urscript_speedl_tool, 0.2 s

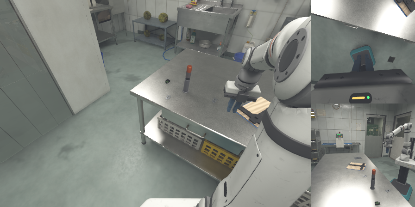R 322 447 444, 0 100 0, 96 0 -27, 12. Base. Head 0 43. Camera 731, 0 68 73, 100 0 0

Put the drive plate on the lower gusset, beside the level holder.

speedl(in_tool([-0.001, 0.060, 0.000, 0.02, 0.01, 0.07]), a=5)
rq_move(227)
set_base([0.221, 0.001, -0.44])
set_head([0.00, 0.00])
